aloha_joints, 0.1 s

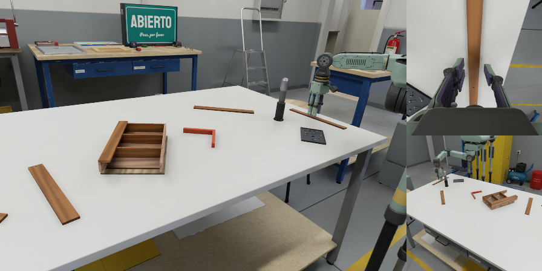R joints 76 100 -93 104 99 -86 24, 674 -206 38, -2 -1 -100, 6 -100 1, 41. Torso joints 594. Base. Camera -138 1007 460, 76 -51 -40, -54 -84 5
[1.331, 1.740, -1.623, 1.819, 1.722, -1.504, 0.416, 0.34, 0.594, 0.000, 0.000, 0.000]

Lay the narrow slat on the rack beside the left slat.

[1.373, 1.726, -1.622, 1.865, 1.709, -1.482, 0.421, 0.34, 0.594, 0.000, 0.000, 0.000]
